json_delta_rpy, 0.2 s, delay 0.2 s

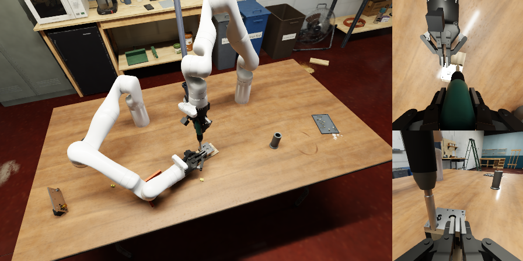R 444 -52 63, -47 86 -18, 88 48 0, 6. L 395 -46 220, 1 -1 -100, -86 -51 0, 36. Camera 1001 -186 923, -64 13 -76, 26 96 -5

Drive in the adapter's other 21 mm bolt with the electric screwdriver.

{"right": {"grip": 0.10}, "left": {"position": {"x": 0.0, "y": 0.1, "z": -0.5}, "grip": 0.00}}
